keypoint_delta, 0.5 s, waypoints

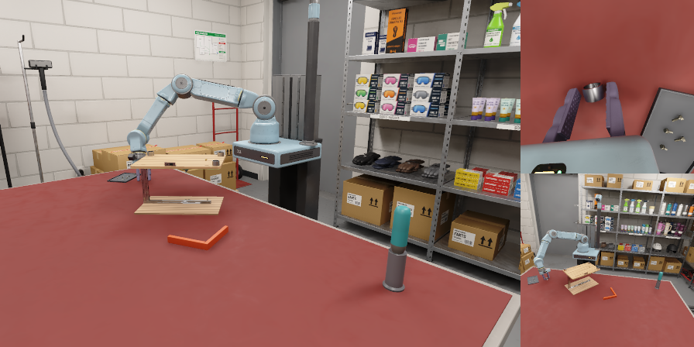R -556 430 1508, 9 92 -39, -98 1 -22, 37. Base. Camera 450, 0 26 97, 100 -1 0

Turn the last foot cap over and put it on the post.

R518495422466516640466515641 B500500500
